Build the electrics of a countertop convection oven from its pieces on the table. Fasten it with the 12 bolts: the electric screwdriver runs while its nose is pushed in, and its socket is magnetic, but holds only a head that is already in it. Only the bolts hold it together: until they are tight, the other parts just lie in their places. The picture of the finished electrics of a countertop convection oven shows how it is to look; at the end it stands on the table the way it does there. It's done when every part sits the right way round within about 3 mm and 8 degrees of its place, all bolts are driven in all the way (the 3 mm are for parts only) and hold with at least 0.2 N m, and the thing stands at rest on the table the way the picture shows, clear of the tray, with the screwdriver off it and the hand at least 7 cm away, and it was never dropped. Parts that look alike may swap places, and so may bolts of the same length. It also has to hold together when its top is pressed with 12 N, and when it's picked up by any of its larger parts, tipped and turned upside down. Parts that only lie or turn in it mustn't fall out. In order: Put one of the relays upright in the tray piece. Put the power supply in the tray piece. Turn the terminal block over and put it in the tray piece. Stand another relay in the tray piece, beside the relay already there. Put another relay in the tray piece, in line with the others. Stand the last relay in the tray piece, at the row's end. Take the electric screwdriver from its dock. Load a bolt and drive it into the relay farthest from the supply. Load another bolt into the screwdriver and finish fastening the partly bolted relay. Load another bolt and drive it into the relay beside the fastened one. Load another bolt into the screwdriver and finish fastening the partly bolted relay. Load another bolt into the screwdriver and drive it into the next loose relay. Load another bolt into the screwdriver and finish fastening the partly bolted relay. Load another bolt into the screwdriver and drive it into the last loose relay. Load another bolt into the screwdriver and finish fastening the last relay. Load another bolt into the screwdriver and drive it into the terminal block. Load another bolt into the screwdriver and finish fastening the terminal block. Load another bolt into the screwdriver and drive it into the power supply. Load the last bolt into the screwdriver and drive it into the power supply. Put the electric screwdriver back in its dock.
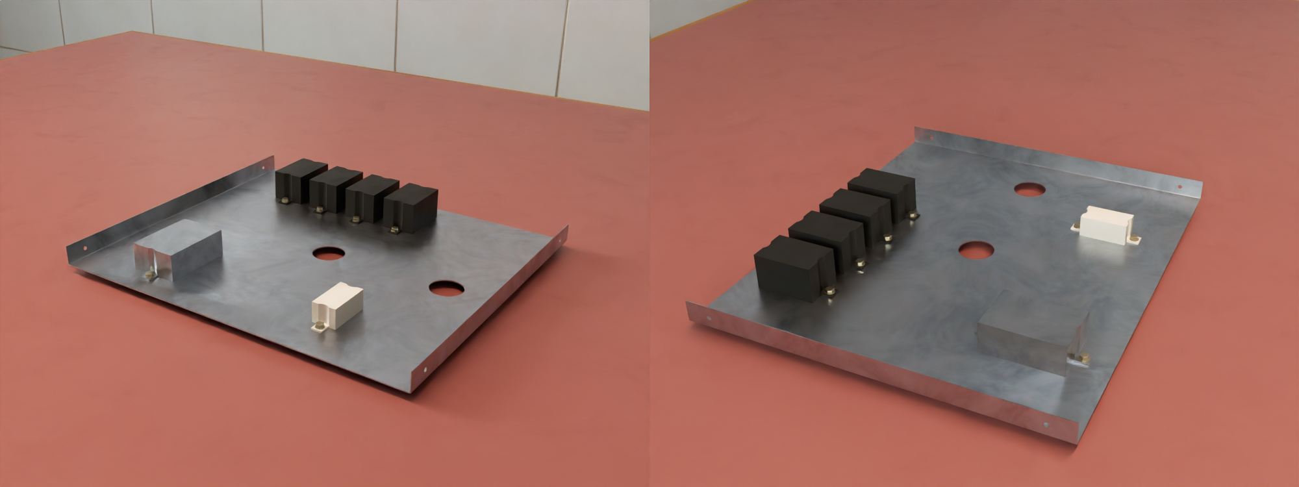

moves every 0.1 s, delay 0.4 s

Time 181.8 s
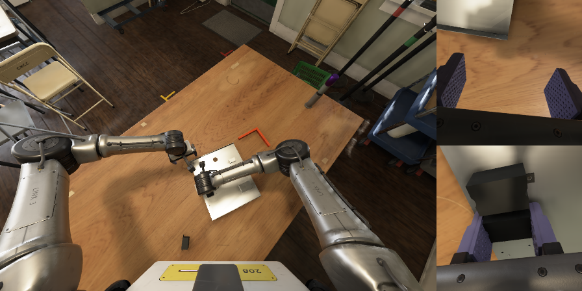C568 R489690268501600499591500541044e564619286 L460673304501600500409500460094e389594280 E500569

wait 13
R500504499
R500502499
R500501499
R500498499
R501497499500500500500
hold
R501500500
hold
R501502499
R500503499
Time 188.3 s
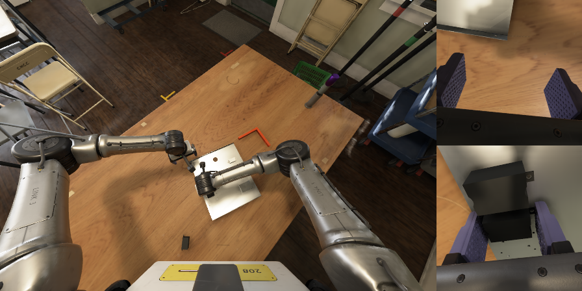C568 R489690268501600499591500541056e564619286 L461673304500600500410500457094e389594280 E500569

R536486499 L539500495500478500500
R543489499 L540501496500477500500
R547491499 L540501498501476500500
R548492499e546484494 L540501497500477500500
R548491499 L540501497500477500500
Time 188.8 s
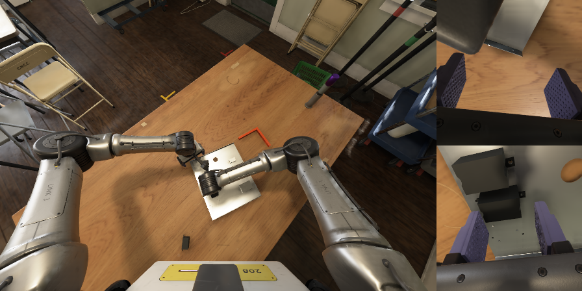C568 R497682268500600499591500541056e575613288 L474672302500600500424500436094e400600285 E500569

R548490500 L540501496500478500500
R546490501 L537501496500479500500
R542491501e540479486 L531500496500482500500e528507503
R533492501 L523499497500486500500
R521494501 L515499498500491500500
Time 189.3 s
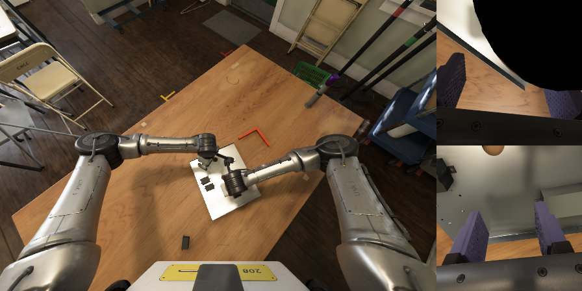C568 R524677268500600499591500541056e599605284 L496673301499600500460500408094e418608289 E500569

R512497500 L508500499500495500500
L503500499500498500500
hold
R499500500
hold
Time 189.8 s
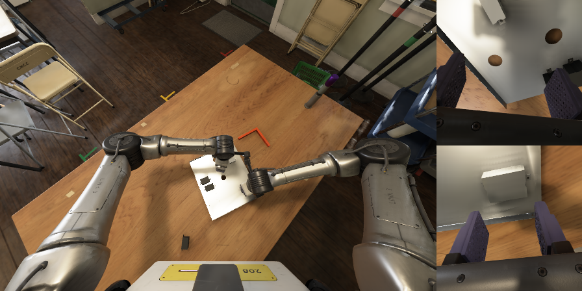C568 R539674268500600499591500541056e614598278 L508673299499600500482500402094e428611289 E500569

hold
hold
B499501499
B496504494
B490510485
